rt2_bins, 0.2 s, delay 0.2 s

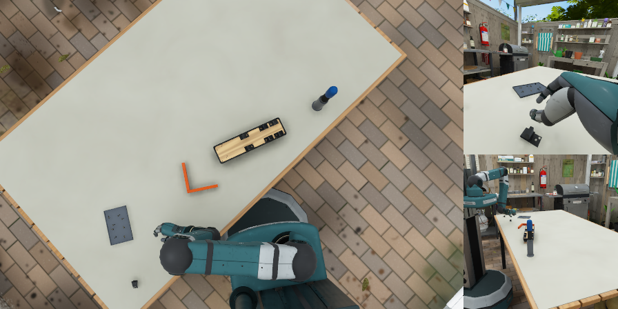R 150 468 60, -25 64 -72, 72 62 30, 8, tips 16 30 123, 16 63 124, 7 43 72. Base. Camera 291 158 1386, 11 -2 -99, -16 -99 1

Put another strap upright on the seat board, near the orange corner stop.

0 126 127 129 116 105 142 218 128 129 128 128 128 128 128 128 128 128 128 128
